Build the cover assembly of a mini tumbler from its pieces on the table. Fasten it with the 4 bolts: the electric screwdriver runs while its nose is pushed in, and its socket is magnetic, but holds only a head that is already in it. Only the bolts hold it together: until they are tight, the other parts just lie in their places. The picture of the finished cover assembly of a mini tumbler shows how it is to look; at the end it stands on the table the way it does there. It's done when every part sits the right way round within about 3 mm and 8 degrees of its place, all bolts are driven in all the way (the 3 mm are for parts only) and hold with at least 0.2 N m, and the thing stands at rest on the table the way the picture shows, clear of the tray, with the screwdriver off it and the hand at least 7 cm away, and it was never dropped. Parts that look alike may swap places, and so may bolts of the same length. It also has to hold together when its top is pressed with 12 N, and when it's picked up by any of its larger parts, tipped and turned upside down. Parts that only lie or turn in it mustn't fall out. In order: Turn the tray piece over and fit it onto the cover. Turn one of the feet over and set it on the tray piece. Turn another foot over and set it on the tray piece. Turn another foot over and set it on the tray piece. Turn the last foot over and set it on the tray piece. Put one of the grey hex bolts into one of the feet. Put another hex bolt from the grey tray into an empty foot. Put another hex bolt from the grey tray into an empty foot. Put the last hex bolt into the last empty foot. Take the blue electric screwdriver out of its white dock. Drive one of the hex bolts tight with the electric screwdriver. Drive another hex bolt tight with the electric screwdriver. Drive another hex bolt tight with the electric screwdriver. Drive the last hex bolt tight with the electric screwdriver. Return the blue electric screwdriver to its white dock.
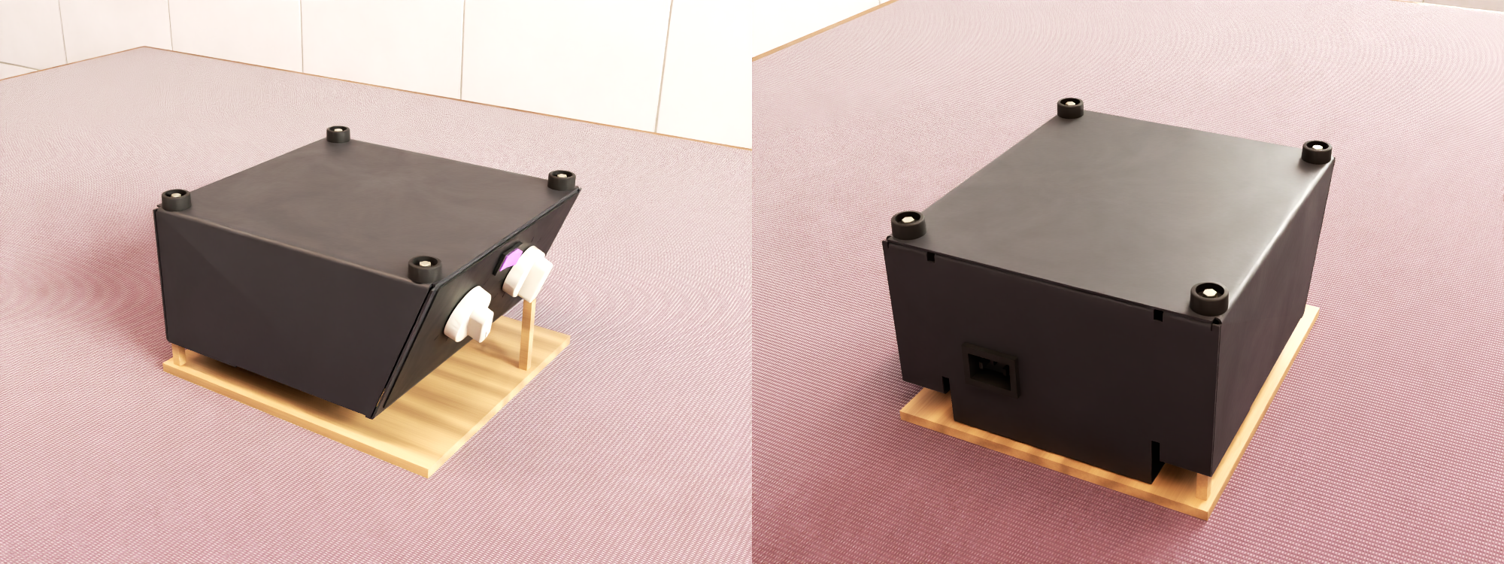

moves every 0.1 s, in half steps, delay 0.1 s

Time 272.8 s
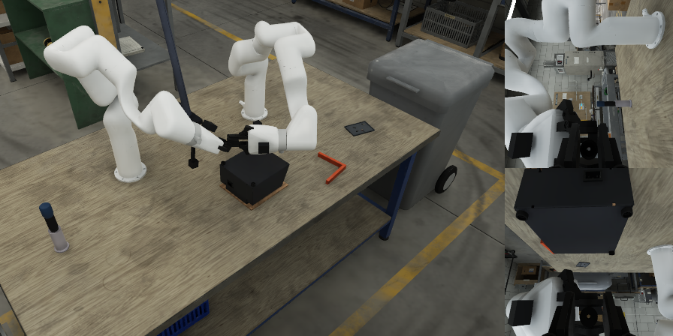C541 R476732548558564550435500576026e361656577 L482732554400502499502600499016e521675641

R478500479495498504500 L522502513494502491500
R467500470488494508500 L529508517489504482500
R458500460476490513500 L535514515483508469500
R449500452468484519500 L537522513478512456500
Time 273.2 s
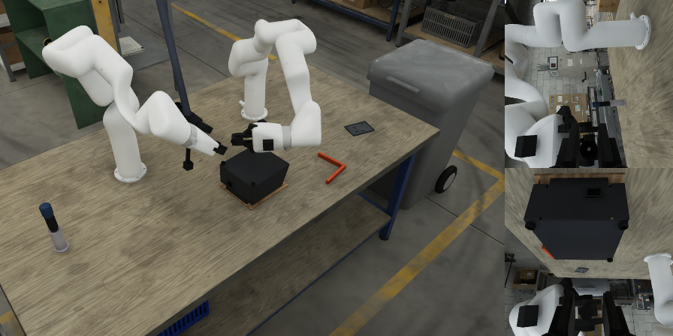C541 R469732542553571546432504573026e359656579 L487734557401513501513599492016e521673643

R447502444461480523500 L539524506471516446500
R444502441458476528500 L538528504467520441500
R445502442458474530500 L540526504469524440500
R447500444459472532500 L545526504471526438500
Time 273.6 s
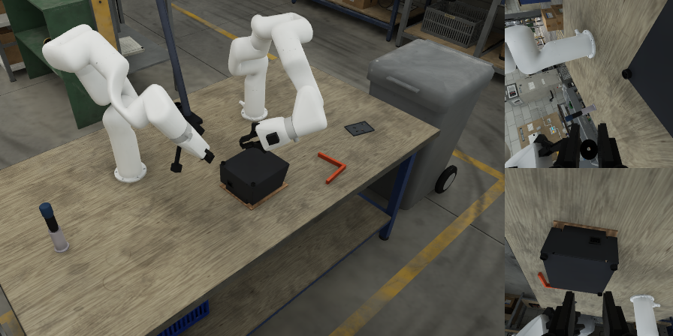C541 R459733530534589530420511559026e360656581 L495739558414550507546583469016e516669647

R447502442459472534500 L545528504472530437500
R450500445463472533500 L542528503475534438500
R453502451469474531500e512498497 L542528503480536441500
R459500457472478528500 L544524502480538441500
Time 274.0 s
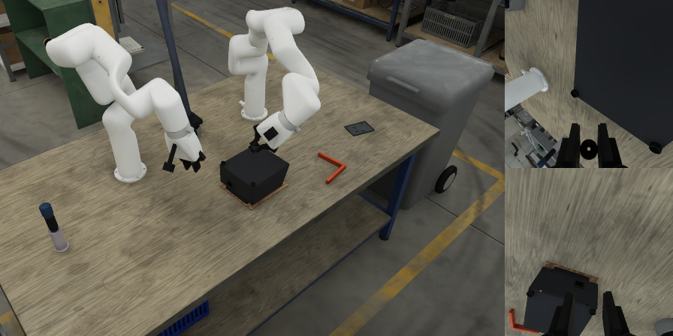C541 R449733518511599509409506541026e362655582 L504744559445583512565552445016e511665651

R471502471481484522500 L544526502484538440500
R482500480487490514500 L542528503488540439500
L542528503492542440500
L543526505494544439500
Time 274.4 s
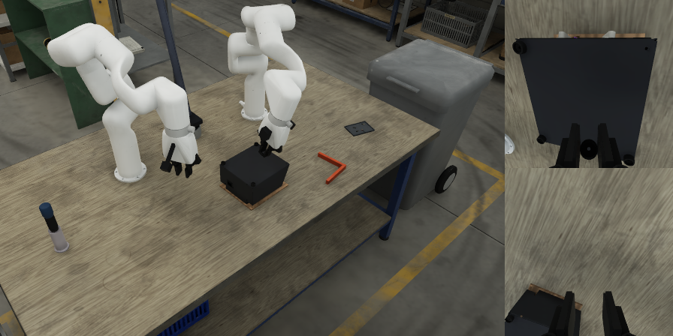C541 R444733514501600500406501533026e363655582 L514750560486598514561520423016e506663654

L541526505498542440500e465496509
L543526507502542439500
L542526509508542440500
R500500500 L544522509510542439500
